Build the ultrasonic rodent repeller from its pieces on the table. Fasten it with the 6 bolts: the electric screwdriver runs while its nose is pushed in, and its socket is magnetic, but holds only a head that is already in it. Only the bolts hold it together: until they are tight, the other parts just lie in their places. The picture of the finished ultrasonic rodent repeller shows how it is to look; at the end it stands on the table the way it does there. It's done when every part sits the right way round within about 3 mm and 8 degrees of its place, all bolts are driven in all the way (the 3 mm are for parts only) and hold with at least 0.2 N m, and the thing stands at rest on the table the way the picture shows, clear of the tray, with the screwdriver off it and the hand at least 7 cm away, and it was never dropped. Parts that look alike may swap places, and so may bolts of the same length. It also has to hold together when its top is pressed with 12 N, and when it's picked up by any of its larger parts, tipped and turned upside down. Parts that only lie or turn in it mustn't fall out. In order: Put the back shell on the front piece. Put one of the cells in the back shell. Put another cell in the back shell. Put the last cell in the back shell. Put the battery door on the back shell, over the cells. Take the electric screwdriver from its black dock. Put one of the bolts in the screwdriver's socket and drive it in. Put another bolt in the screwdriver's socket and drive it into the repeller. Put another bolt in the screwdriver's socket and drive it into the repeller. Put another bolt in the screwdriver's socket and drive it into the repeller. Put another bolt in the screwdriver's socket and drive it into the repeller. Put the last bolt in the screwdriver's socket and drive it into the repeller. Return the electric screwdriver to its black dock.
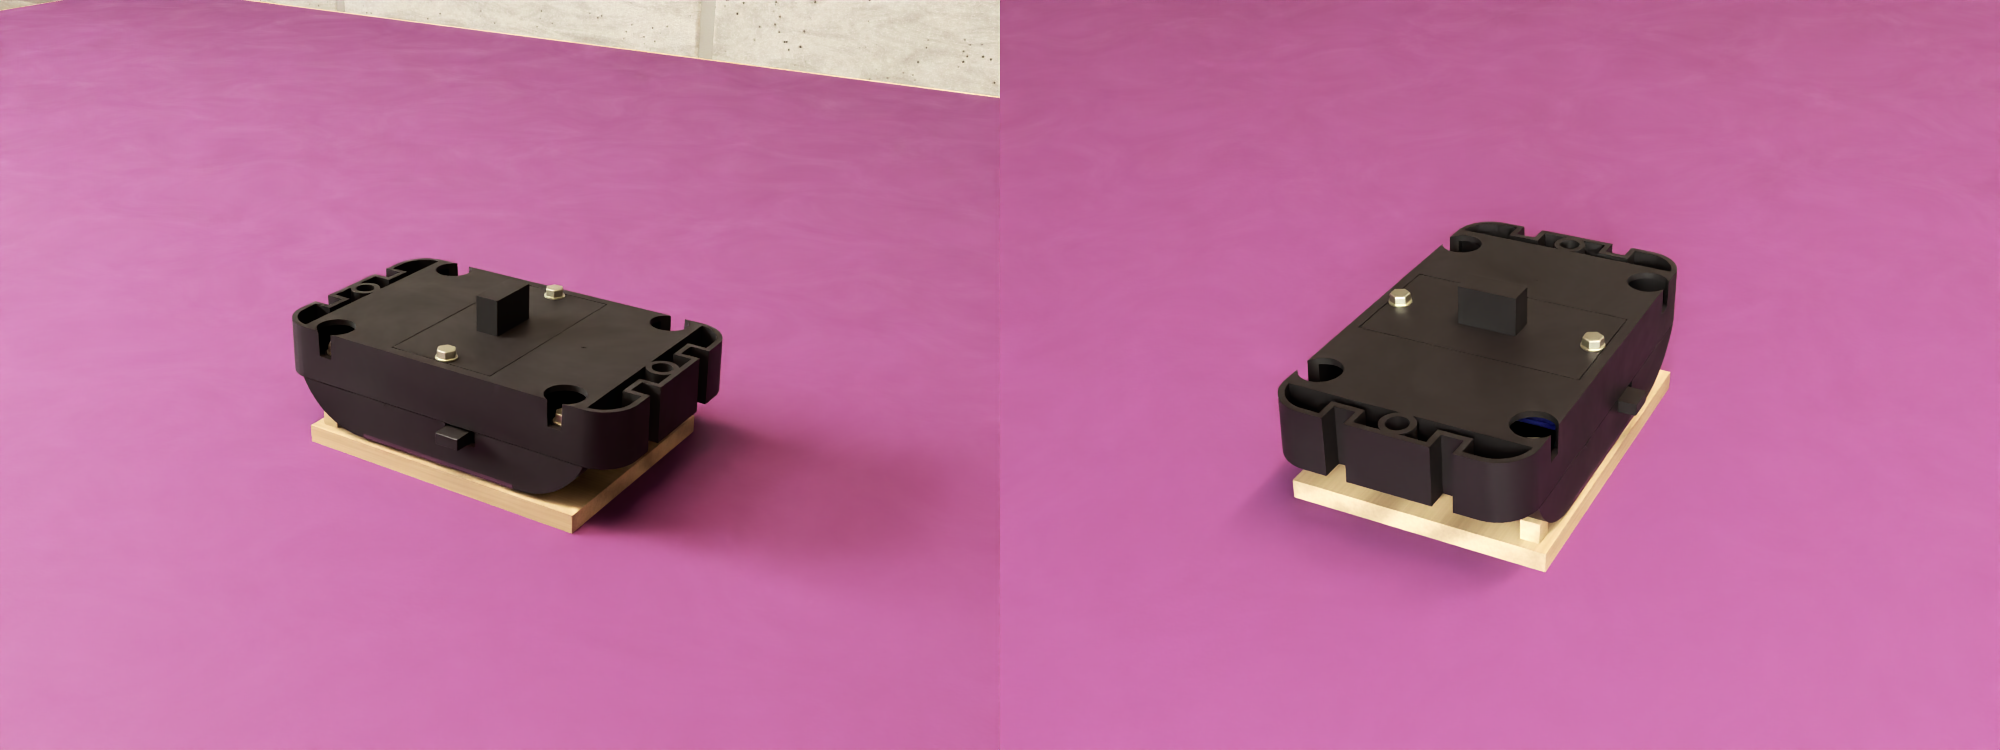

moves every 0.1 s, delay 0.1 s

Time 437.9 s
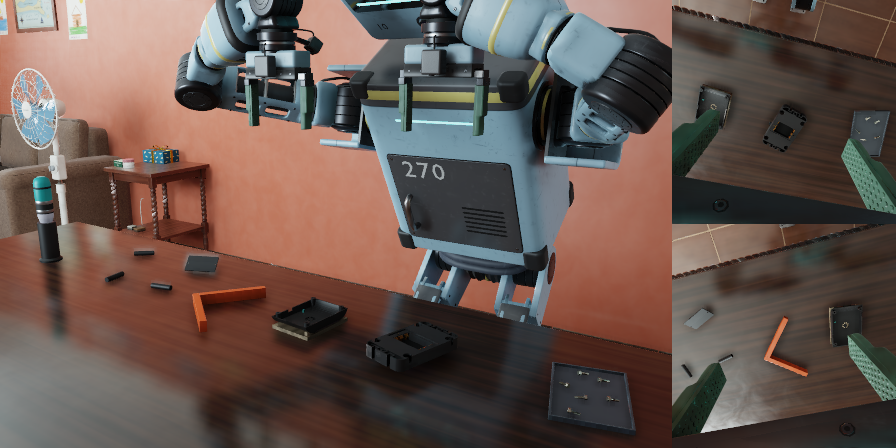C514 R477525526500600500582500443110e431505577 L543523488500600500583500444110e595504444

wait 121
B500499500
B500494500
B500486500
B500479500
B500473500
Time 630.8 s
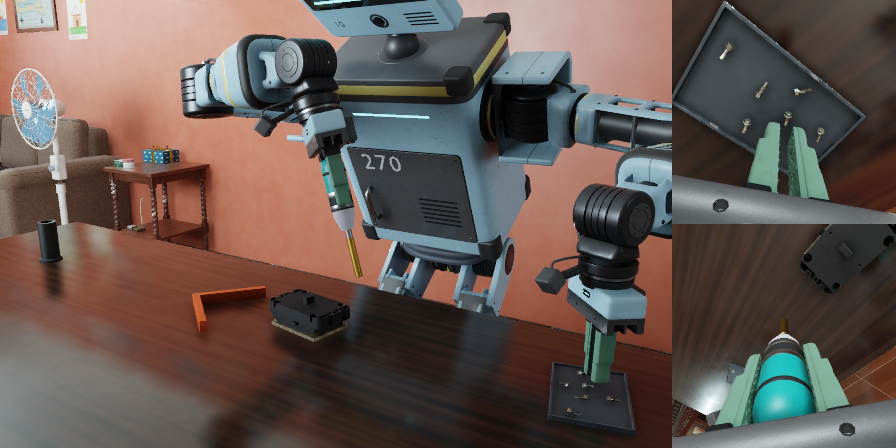C514 R504549471524594477484527595036e442509542 L587597431500600500493500600010e648526474

L500506500
L500505500
L500504500
L500503500
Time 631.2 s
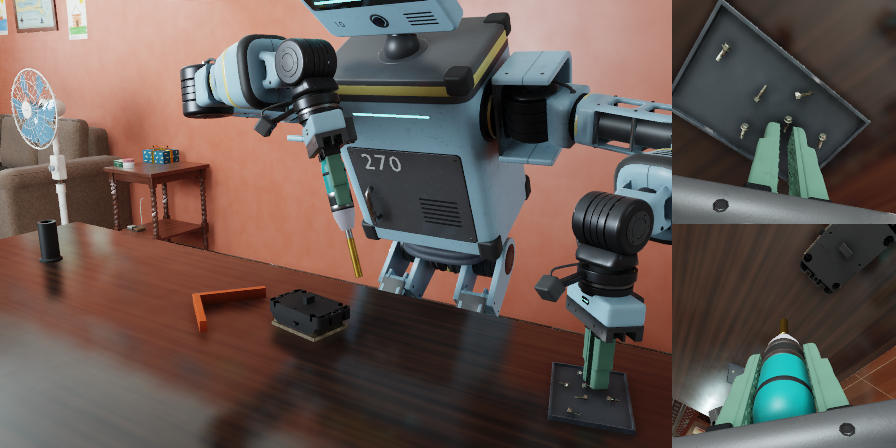C514 R504549471524594477484527595036e442509542 L587600431500600500493500600010e648527474

L500503501
L500503501
hold
L500500500
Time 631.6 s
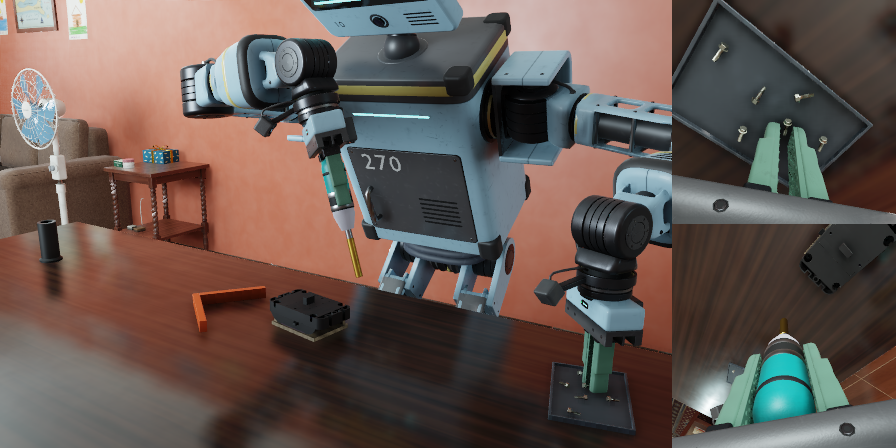C514 R504549471524594477484527595036e442509542 L587601431500600500493500600010e648527474

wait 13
L500500500500500500490
hold
hold
hold
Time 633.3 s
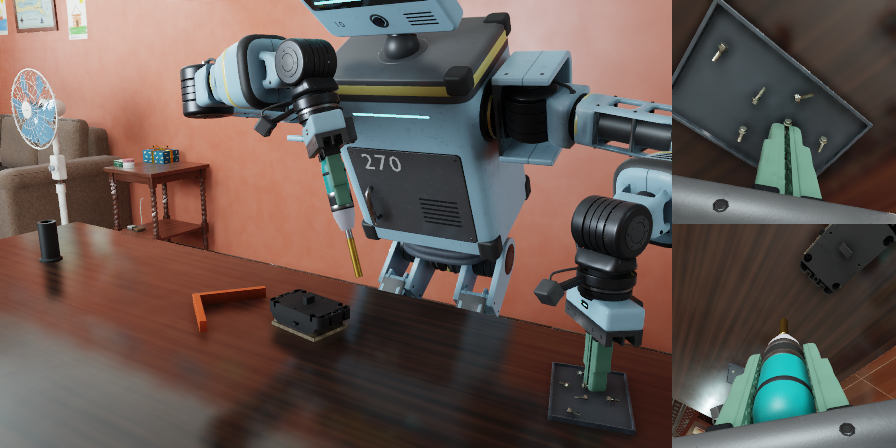C514 R504549471524594477484527595036e442509542 L587601431500600500493500600002e648527474

hold
L500491501502502502500
L498480502504506506500
L490470505507509509500
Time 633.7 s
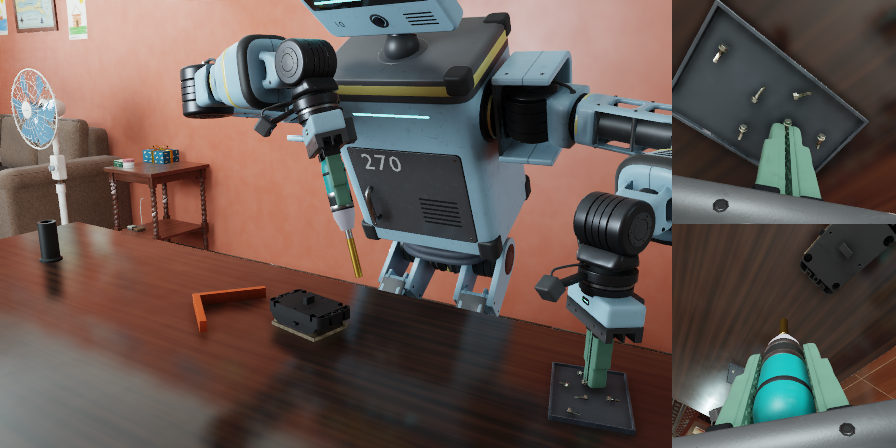C514 R504549471524594477484527595036e442509542 L587598431498600502495498600002e648527474

L480464509509512512500
L469471512511515515500
L461483514512516518500
L455492516511516519500
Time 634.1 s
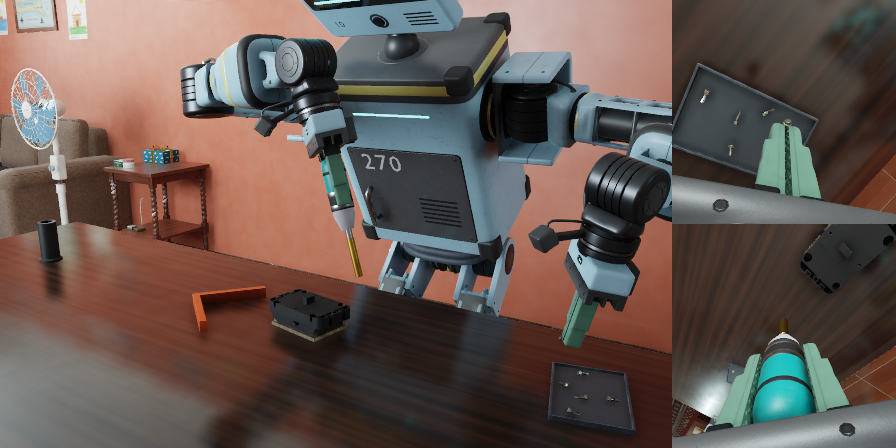C514 R504549471524594477484527595036e442509542 L577586435481596518516485598002e648525474

L452495517509514518500
L449496519508513518500
L449496519507512518500e480510488
L450495519506511519500
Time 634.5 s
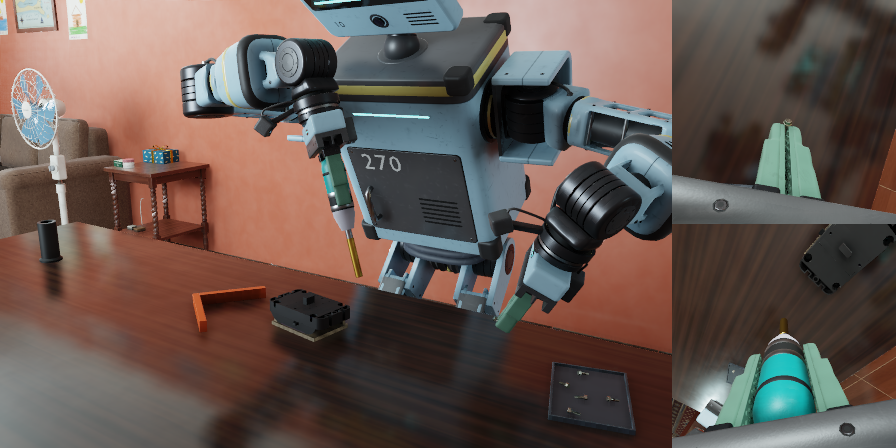C514 R504549471524594477484527595036e442509542 L556584443462585537541480589002e640530469

L451495519505511520500
L451496519505510520500
L452496517505509520500
L453496517504509521500
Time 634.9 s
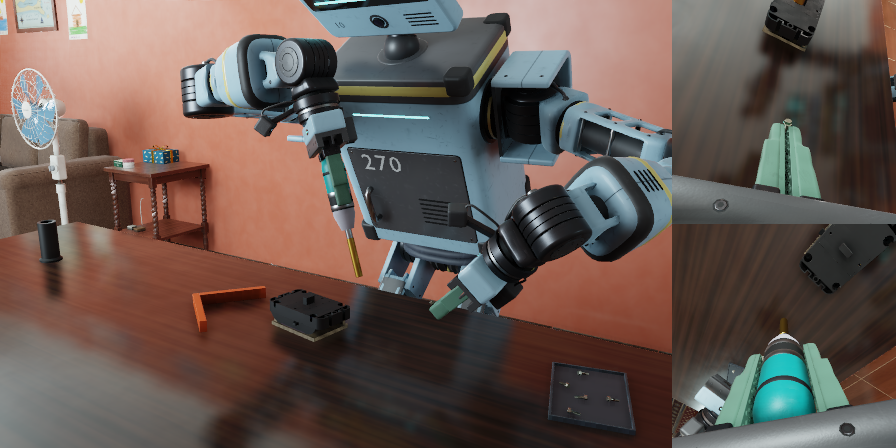C514 R504549471524594477484527595036e442509542 L535582451447568550559487580002e630536464

L454496518504509522500
L462497516503505515500
L472500515501502506500e484507497
L482501512
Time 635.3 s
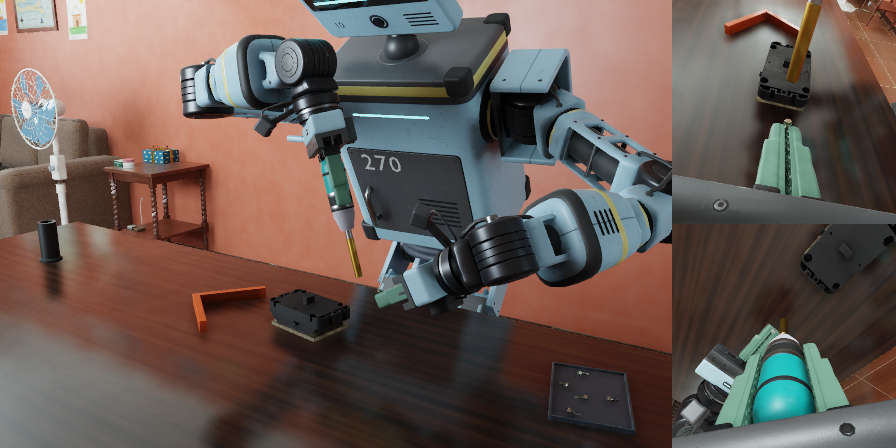C514 R504549471524594477484527595036e442509542 L517580458438550560569500573002e619545463

L489501510
L495501506
hold
hold
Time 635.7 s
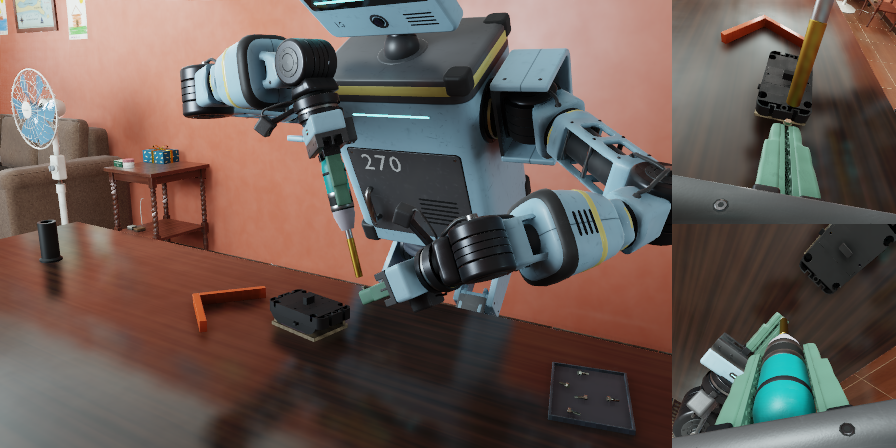C514 R504549471524594477484527595036e442509542 L512581462438550560569500572002e616546462

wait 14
R500501499500500499500
R501503498
R501504498500499499500
R501504498
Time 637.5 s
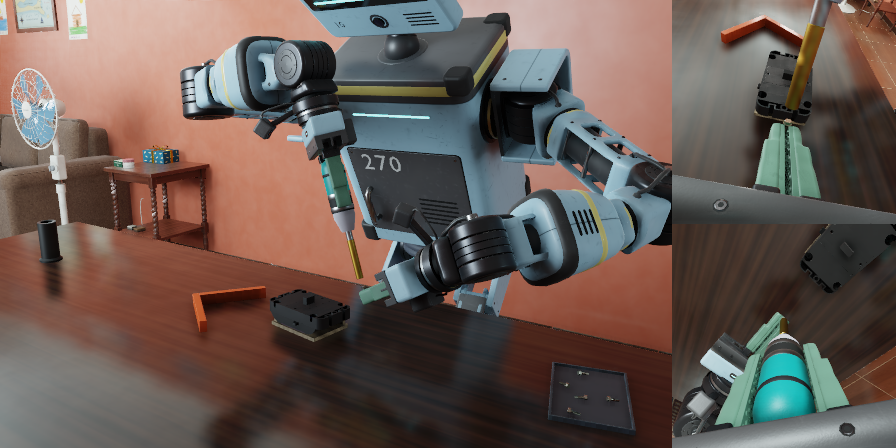C514 R504550470525594477485527595036e442510542 L513581462438551560569500572002e616546462

R501503499 L500499500
R501502499
R501502500
R500502500
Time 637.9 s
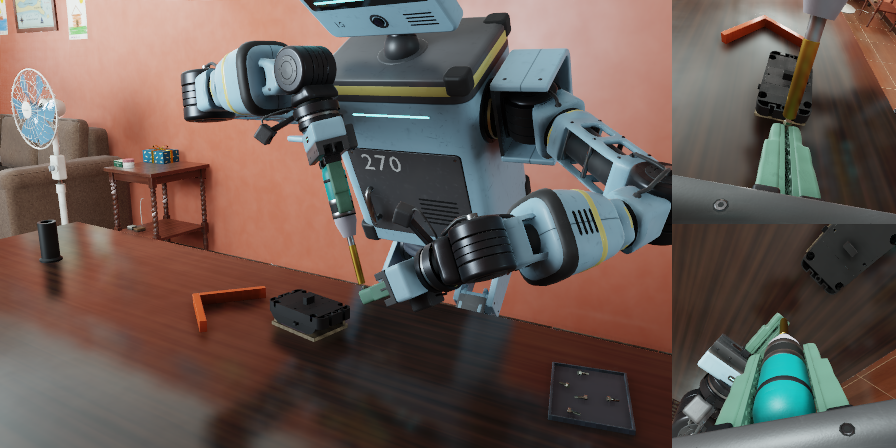C514 R505551470525594477484528595036e442511541 L513581462438551560569500572002e616546462

R501502500
R501502499
R500499500 L500499500
hold
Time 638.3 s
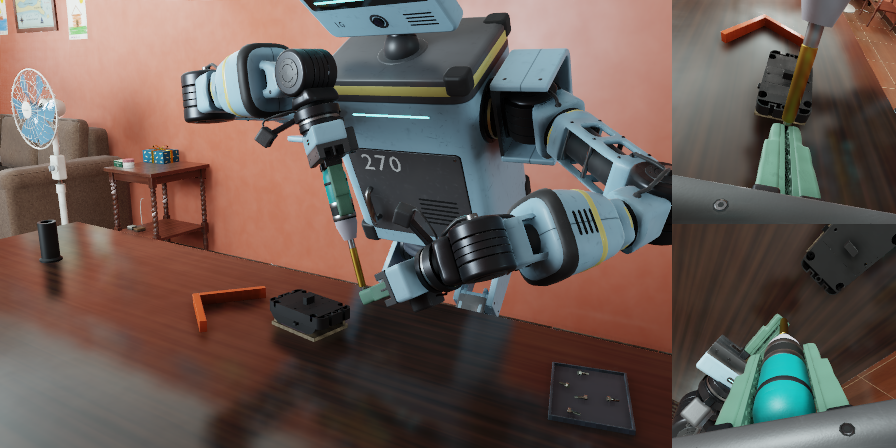C514 R505552470525594477484528595036e442512541 L513581462438551559569500572002e616546462

hold
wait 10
R501500499
R502501499
hold
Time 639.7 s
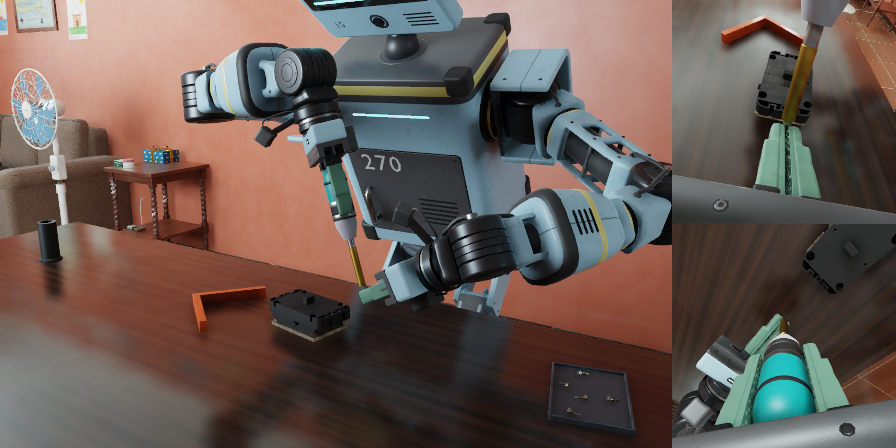C514 R505552469525594477484528595036e442511541 L513581462438551560569500572002e616546462

R502500500
hold
hold
R501500500
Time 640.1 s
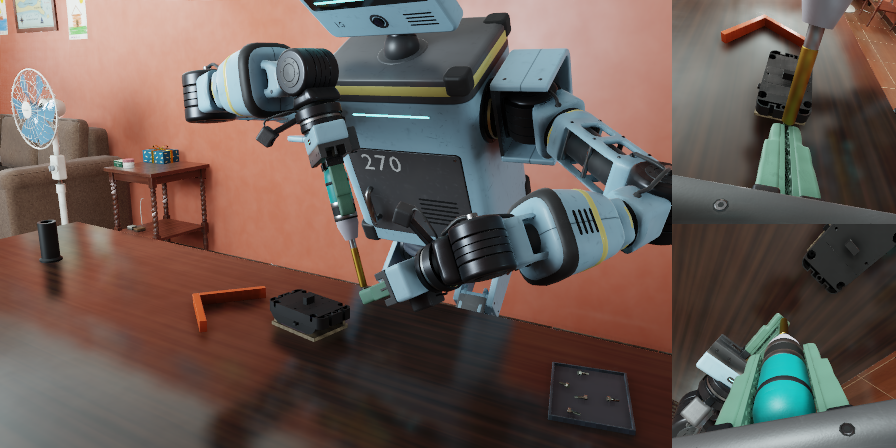C514 R505552469525594477484528595036e443511541 L513581462438551560569500572002e616546462

R501500500500500499500
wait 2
R500500501
R500500500
hold
R500500499
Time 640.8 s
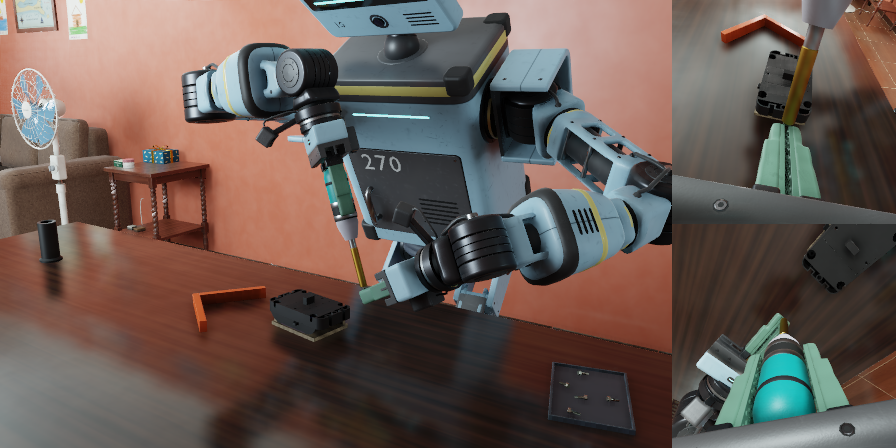C514 R505552469525594477484528595036e442511541 L513581462438551560569500572002e616546462

hold
hold
R501500500
R501500500499498500500
R501500500495486503500
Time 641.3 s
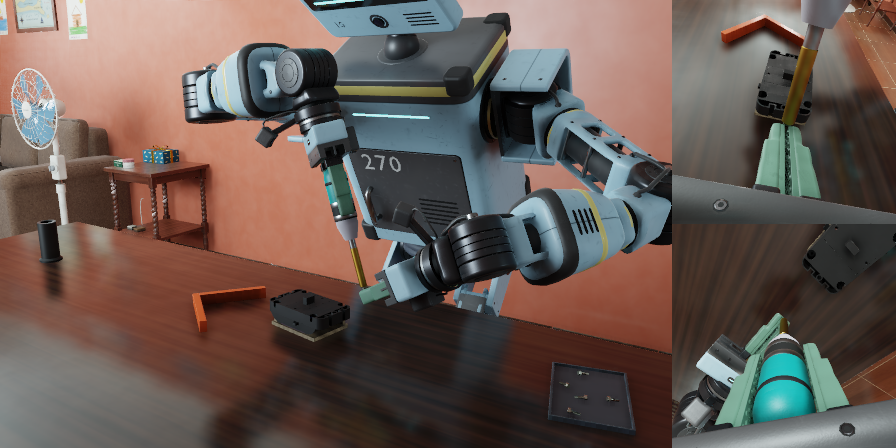C514 R505552469525594477484527595036e443512541 L513581462438551560569500572002e616546462

R501500500492471507500
R501500500490462509500
R501500500489459509500
R500500500489458509500
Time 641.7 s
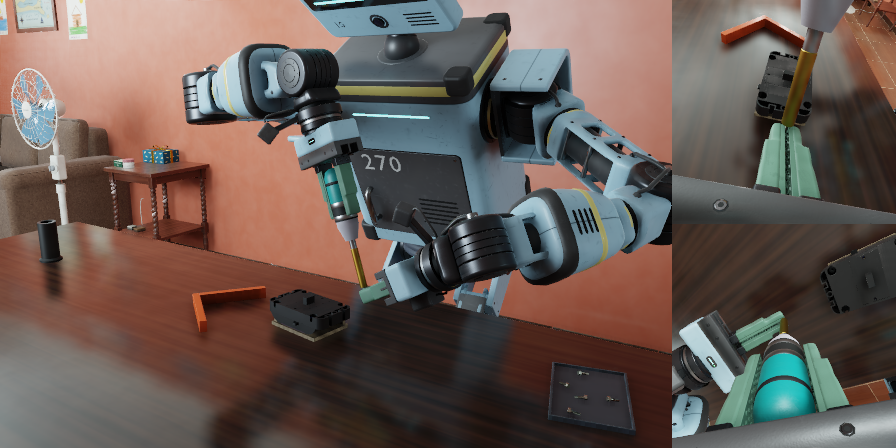C514 R505552469525594477443533575036e443512540 L513581462438551560569500572001e616546462

R500499500489458510500
R501500500490462509500
R501500500491468508500
R500501500495482504500
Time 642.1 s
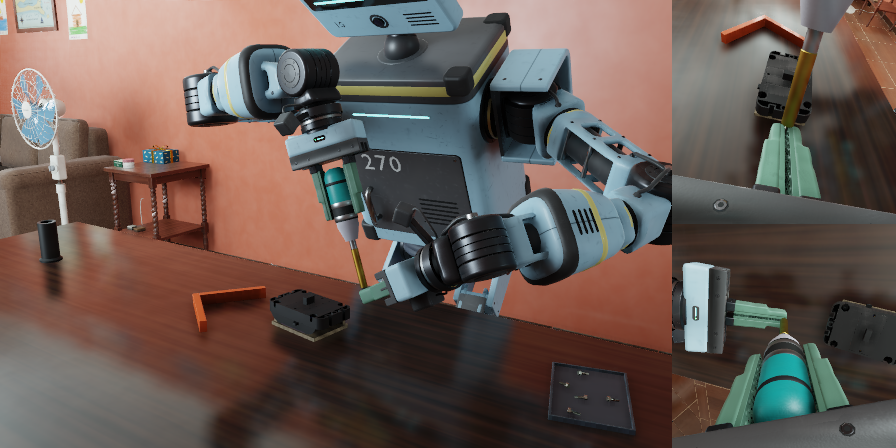C514 R505552469525594478408530524036e443513540 L513581462438551560569500572002e616546462

R500501500499498500500
hold
R501500500501502499500
hold
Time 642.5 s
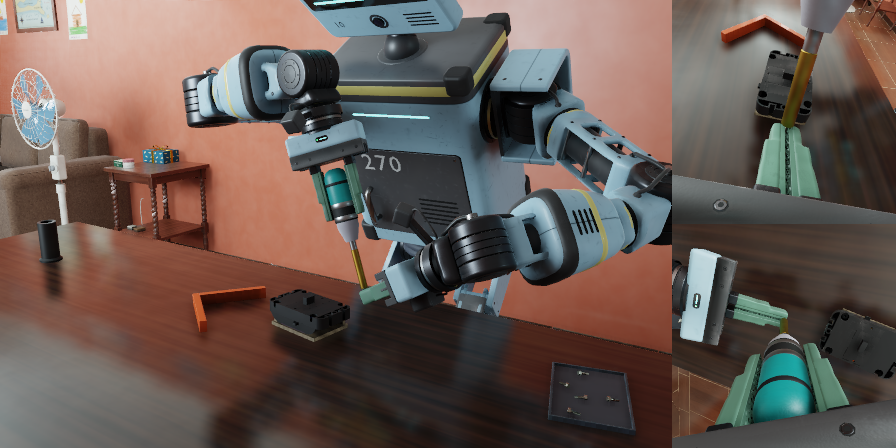C514 R505553469525594477406529517036e443513540 L513581462438551560569500572001e616546462

hold
hold
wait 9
L500500500500500500514
L500500500500500500511
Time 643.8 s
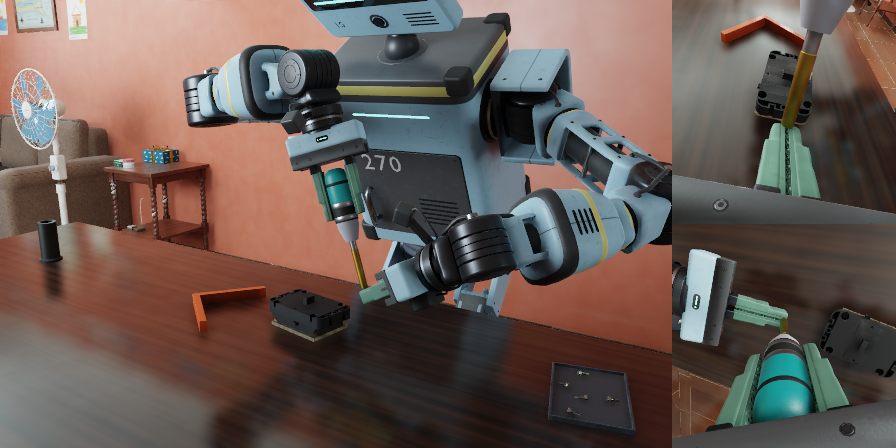C514 R505553469525594477406529518036e443513540 L513581462438551560569500572001e616546462

hold
R499499500
R499497501501500501500 L500501500500500500540
R496490506504499505500 L500500500500500500540
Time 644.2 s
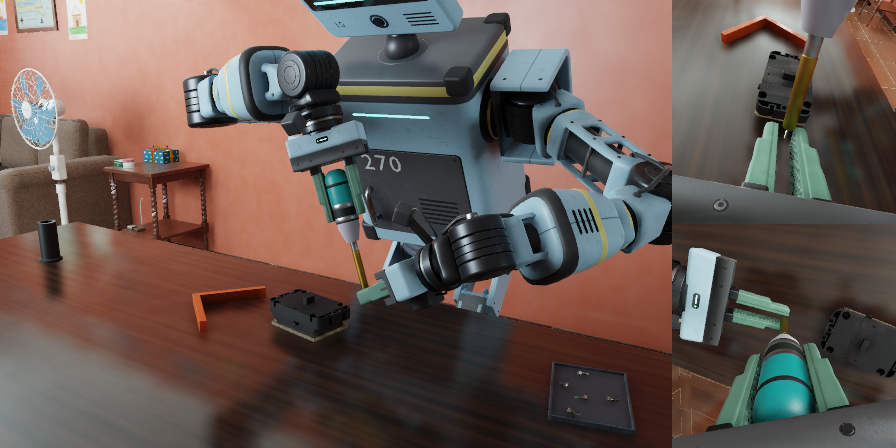C514 R506553469525594478406529518036e443513540 L513581462438551560569500572012e616546462

R494487513509497511500 L500500501500500500540
R495498525514496517500 L500500501500500500540
R498512532516496518500 L499501501500500500540
R500518524511497512500 L495505505500500500536
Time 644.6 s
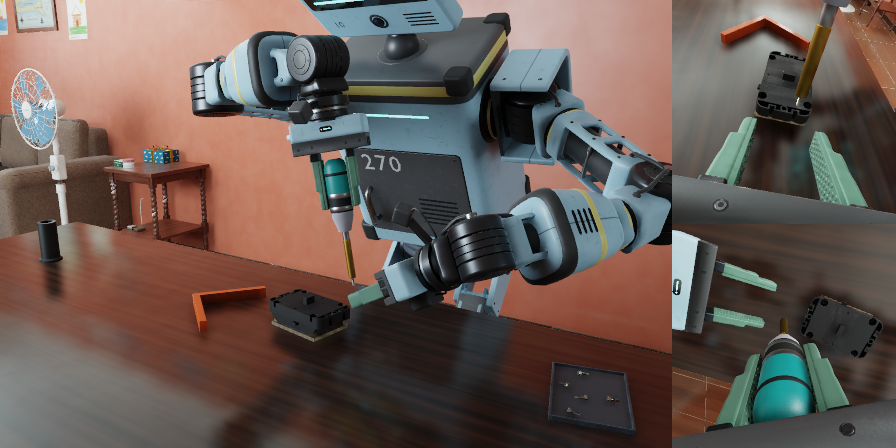C514 R504550475511599491402513517036e448507538 L512581462438551560569500572056e616546462

R500518512505499505500 L489510511
R500515505 L483514517
R500510502 L479516519
L479519520500500501500
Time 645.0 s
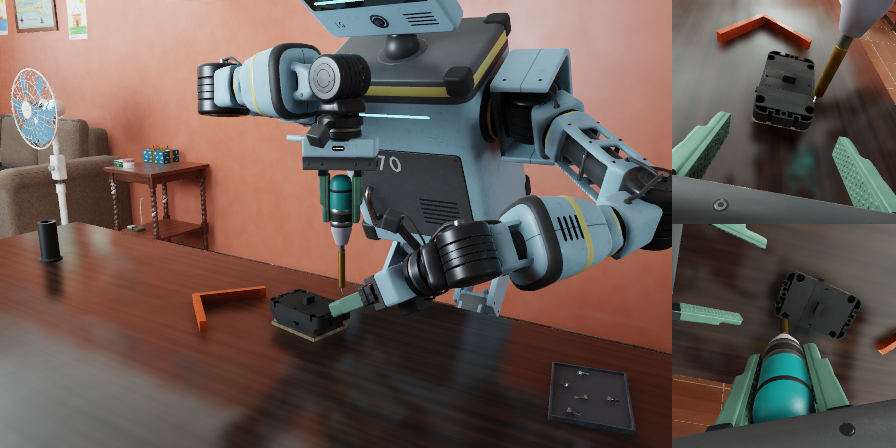C514 R504558481501600501401500516036e450509536 L508584466438551560569500572092e614548462

L481521520
L486519516
L490512510
L493508506
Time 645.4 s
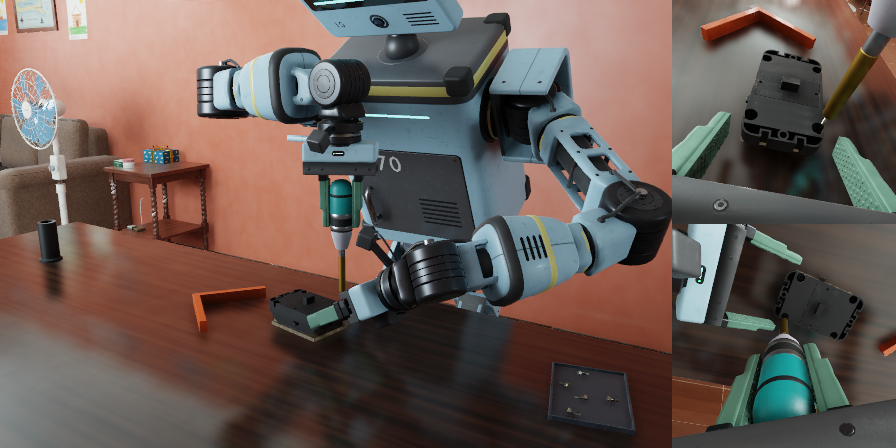C514 R504559482501600501401501516036e450509536 L500593474438550560569500572092e608554463

L495505504500500500460
L498502502500500500460
L500501501500500500460
L501500500500500500460
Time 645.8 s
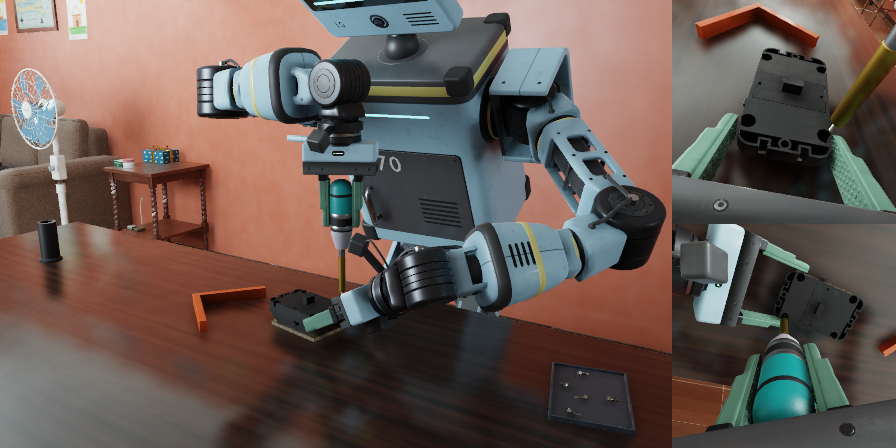C514 R504559482501600501401501516036e450509536 L498595476437550560569501572075e606555464

L500500500500500500490
L500500500500500500490
L500500500500500500490
hold
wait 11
